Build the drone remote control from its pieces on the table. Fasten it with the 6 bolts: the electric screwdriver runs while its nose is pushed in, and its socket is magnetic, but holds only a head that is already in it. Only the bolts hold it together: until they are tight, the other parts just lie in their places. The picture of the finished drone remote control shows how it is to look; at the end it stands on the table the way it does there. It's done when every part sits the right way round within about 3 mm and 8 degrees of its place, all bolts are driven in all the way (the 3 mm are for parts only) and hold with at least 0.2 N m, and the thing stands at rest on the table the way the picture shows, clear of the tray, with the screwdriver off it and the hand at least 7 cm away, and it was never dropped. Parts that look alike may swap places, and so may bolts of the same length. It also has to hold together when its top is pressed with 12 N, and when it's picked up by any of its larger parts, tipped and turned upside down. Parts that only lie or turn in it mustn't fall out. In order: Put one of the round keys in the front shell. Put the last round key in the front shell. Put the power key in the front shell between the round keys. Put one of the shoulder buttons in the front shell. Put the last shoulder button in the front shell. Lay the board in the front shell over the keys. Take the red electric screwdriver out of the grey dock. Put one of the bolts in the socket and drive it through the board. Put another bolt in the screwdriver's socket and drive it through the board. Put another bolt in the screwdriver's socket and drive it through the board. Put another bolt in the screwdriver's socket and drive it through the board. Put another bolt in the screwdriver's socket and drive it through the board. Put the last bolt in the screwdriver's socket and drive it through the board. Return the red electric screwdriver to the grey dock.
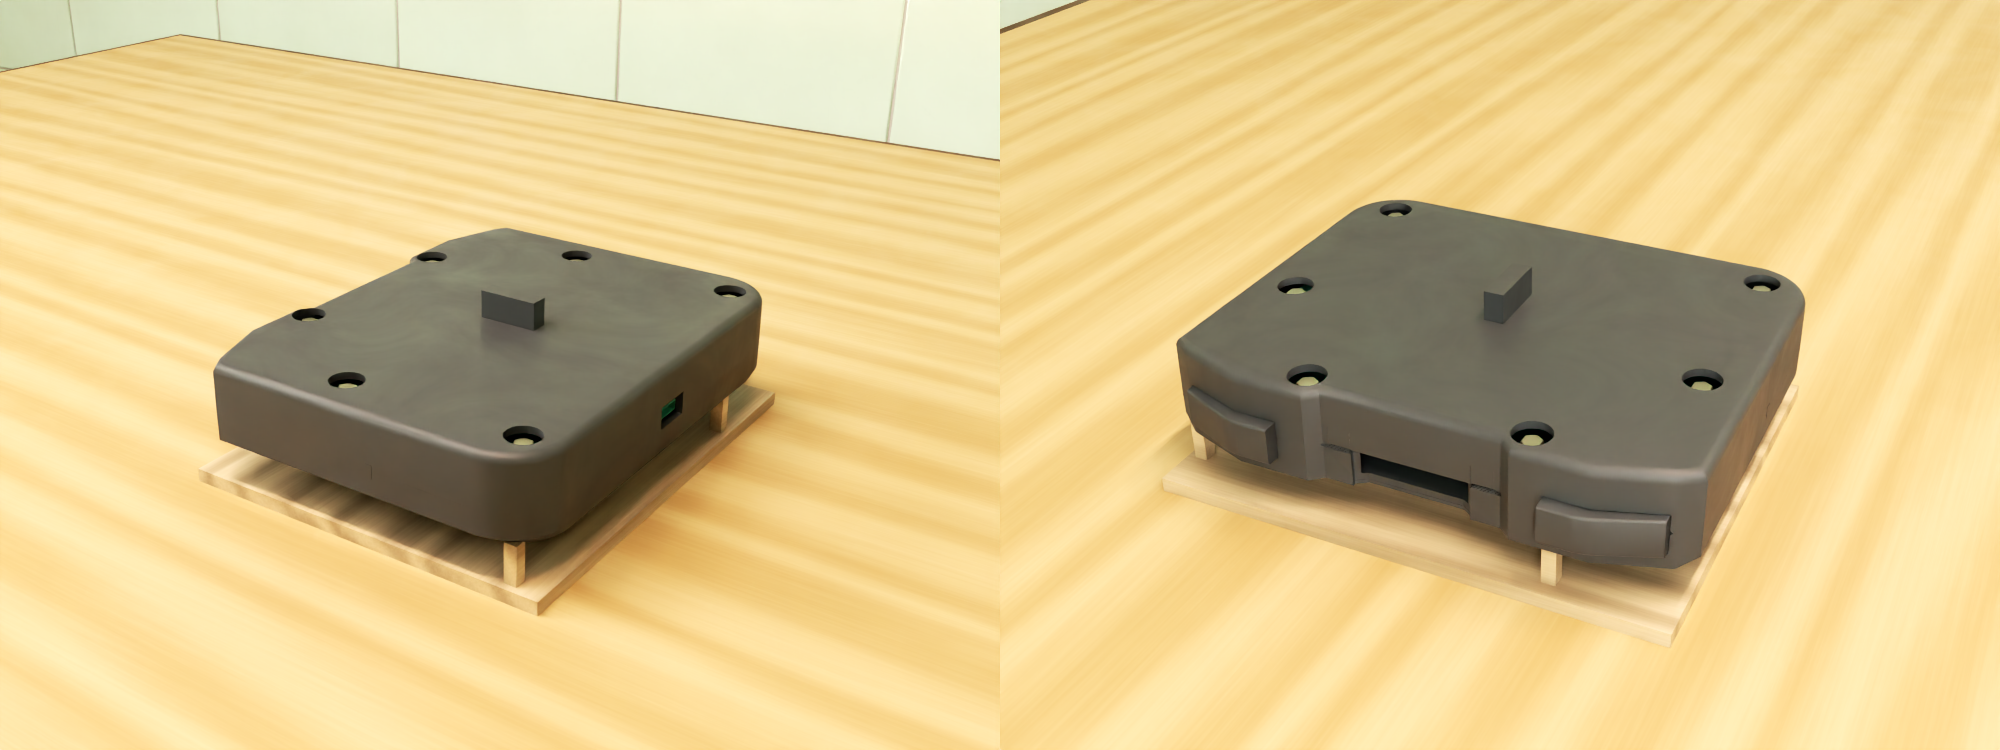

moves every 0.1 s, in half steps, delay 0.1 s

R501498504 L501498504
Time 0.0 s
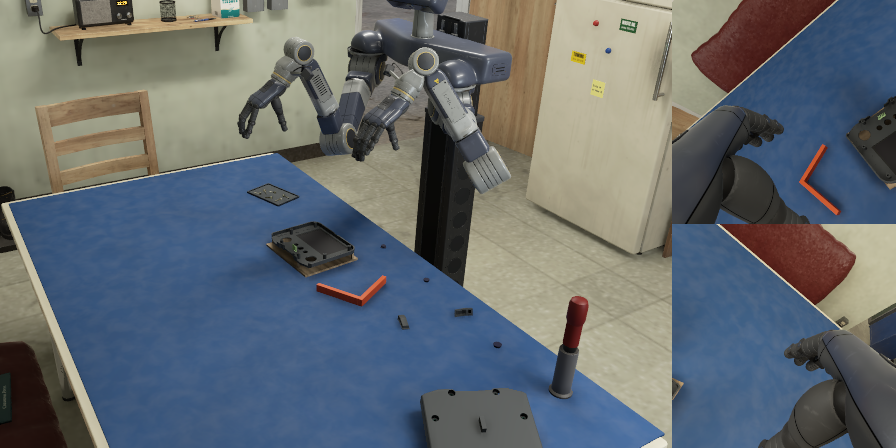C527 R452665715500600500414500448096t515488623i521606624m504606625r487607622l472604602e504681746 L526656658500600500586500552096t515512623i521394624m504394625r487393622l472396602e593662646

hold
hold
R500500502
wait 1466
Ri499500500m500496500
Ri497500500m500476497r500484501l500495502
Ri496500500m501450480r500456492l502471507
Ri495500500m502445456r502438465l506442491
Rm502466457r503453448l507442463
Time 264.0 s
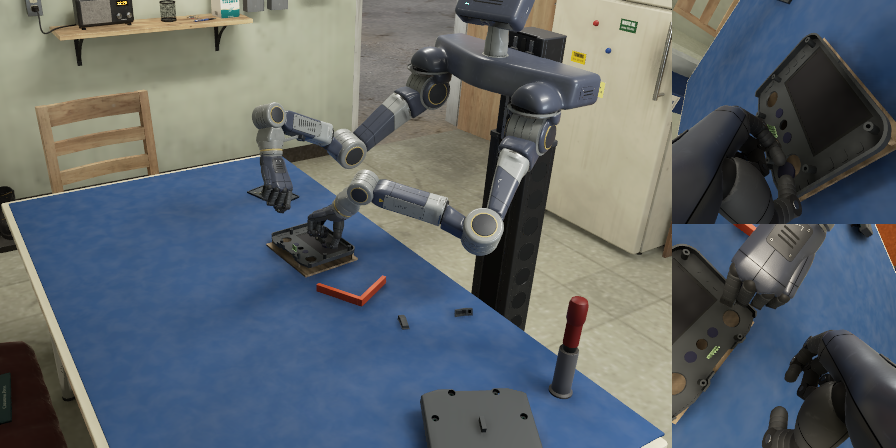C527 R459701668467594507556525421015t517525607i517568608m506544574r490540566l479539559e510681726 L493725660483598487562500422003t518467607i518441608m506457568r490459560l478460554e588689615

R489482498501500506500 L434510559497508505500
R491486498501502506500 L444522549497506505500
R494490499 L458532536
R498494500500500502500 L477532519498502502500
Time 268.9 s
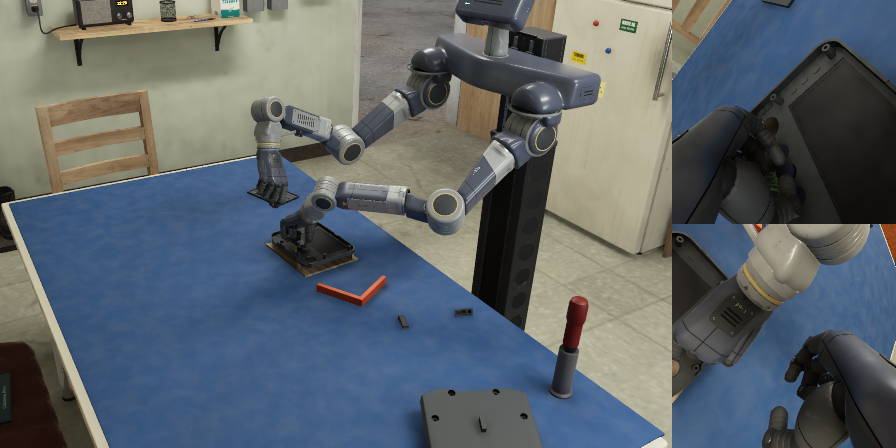C527 R456697668463593508554528421015t517525607i517568608m506544574r490540566l479539559e508678726 L477736674492600494558500418003t518467606i518441607m506457568r490459560l478460554e569684631

L500506500510500488500
hold
L502506500500500498500
hold
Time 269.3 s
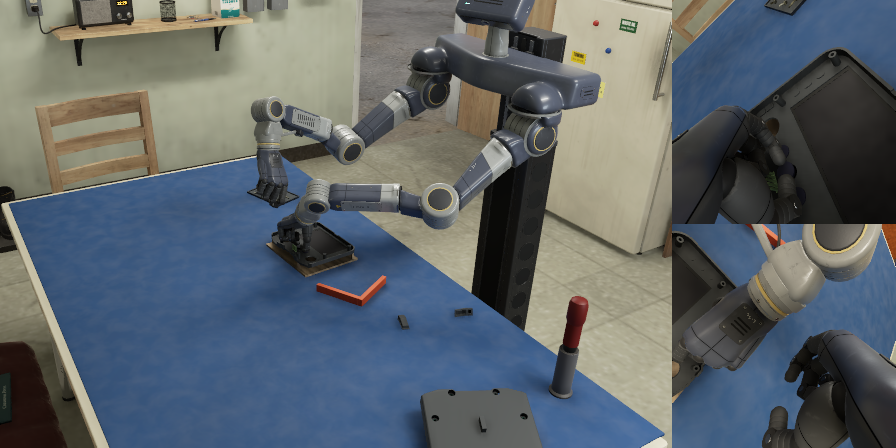C527 R456697668463593508554528421015t517525607i517568608m506544574r490540566l479539559e508678726 L477736674500600500558501418003t518467606i518441607m506457568r490459560l478460554e565682634

hold
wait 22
L502504502495500505500e503498493
L504500501488500514500
L506498501482500524500
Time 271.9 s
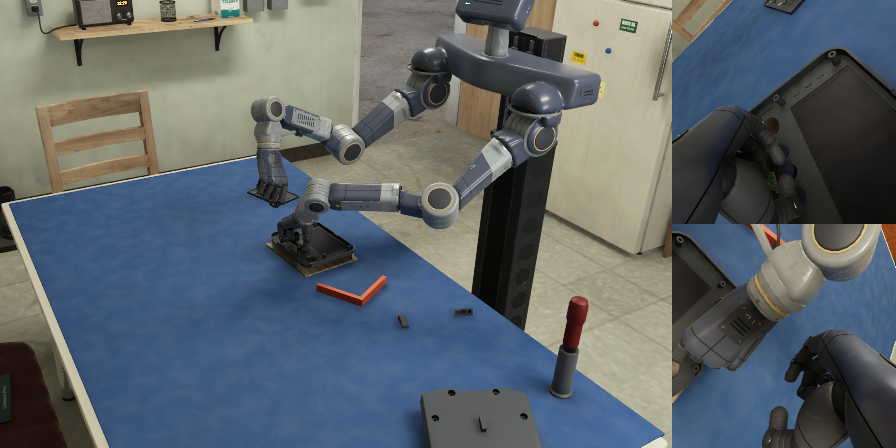C527 R456697668463593508554528421015t517525607i517568608m506544574r490540566l479539559e508678726 L477736674499600499558500418003t518467606i518441607m506457568r490459560l478460554e566681633

L507496503480500526500
L507494503484500521500
L505496503492500512500
hold
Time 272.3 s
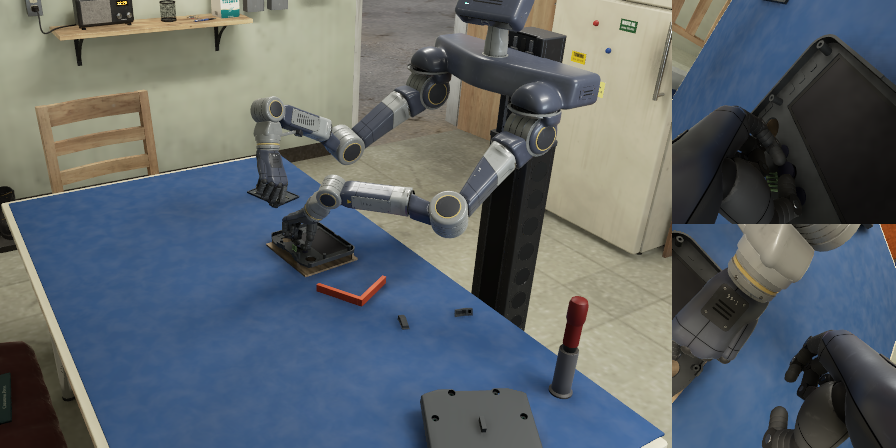C527 R456697668463593508554528421015t517525607i517568608m506544574r490540566l479539559e508678726 L477735674482597486558499418003t518467606i518441608m506457568r490459560l478460554e571685629

L500502502
L502502502502500498500
L504500501505500493500
L502500502508500488500
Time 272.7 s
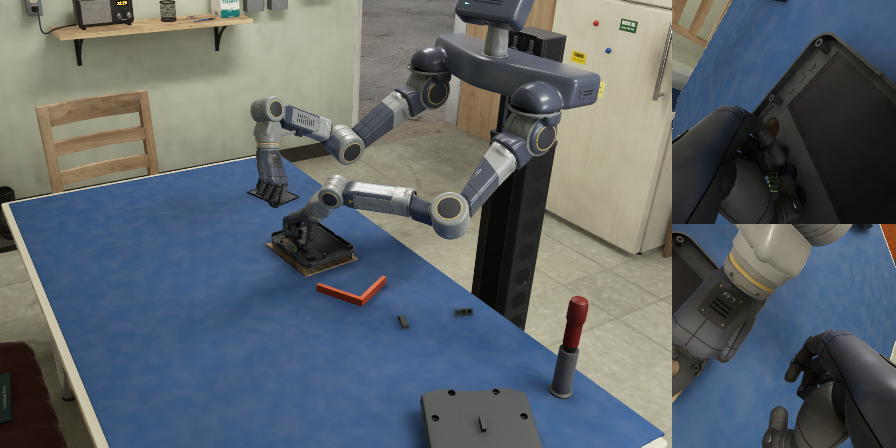C527 R456697668463593508554528421015t517525607i517568608m506544574r490540566l479539559e508678726 L477735674481597486558500418003t518467606i518441608m506457568r490459560l478460554e571685629

L500500502513500483500
L500502500516500479500
L500502500514500479500
L500500500512500486500
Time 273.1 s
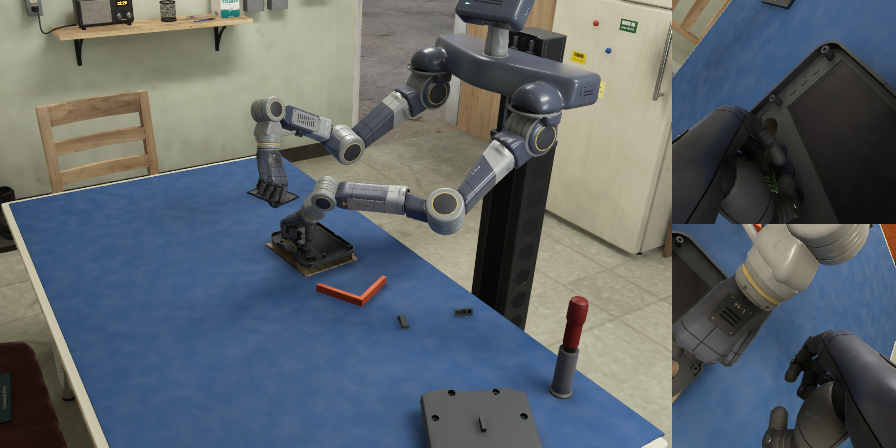C527 R456697668463593508554528421015t517525607i517568608m506544574r490540566l479539559e508678726 L478736674493600495558500418003t518467606i518441608m506457568r490459560l478460554e568683631

L500500500
hold
hold
hold
